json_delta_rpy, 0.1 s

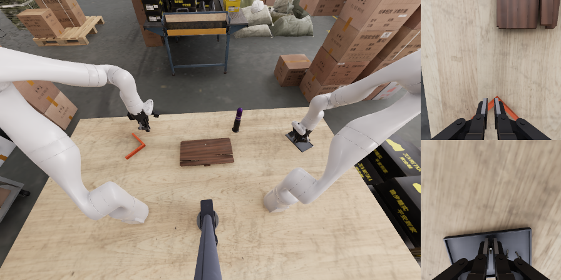R 407 -580 30, 2 -7 -100, 96 27 0, 6. L 470 304 151, 0 0 -100, -100 0 0, 11. Camera -89 -5 814, 56 -4 -83, -7 -100 0

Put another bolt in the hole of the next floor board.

{"right": {"position": {"x": -0.6, "y": 1.6, "z": 7.6}, "rotation": {"roll": 0.3, "pitch": 0.0, "yaw": 0.0}, "grip": 0.00}}
